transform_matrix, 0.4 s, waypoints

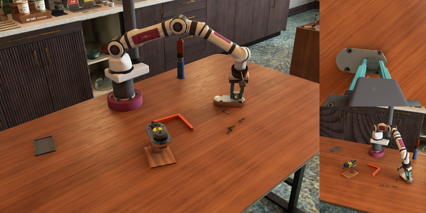R 376 379 47, -22 22 -95, 71 70 0, 30. Camera 1208 -676 737, -70 52 -49, 61 79 -5
matrix: -0.667 0.711 -0.223 0.376 0.676 0.703 0.222 0.379 0.315 -0.003 -0.949 0.047; gripper: 0.030

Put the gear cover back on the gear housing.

matrix: -0.666 0.711 -0.223 0.377 0.676 0.703 0.221 0.377 0.314 -0.004 -0.949 0.070; gripper: 0.000
